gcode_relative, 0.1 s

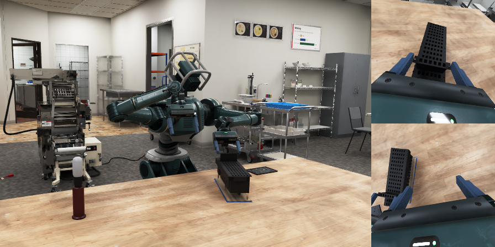R 428 -384 265, 46 -17 -87, -34 -94 0, 110. L 500 -160 157, 66 -55 -51, -64 -77 0, 93. Base. Camera 1446 -1393 502, -70 70 -14, 70 71 2

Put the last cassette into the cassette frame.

T2 G91 G1 X-0.1 Y0.1 Z-9.1 A0.0 B0.0 C0.0 S80.0
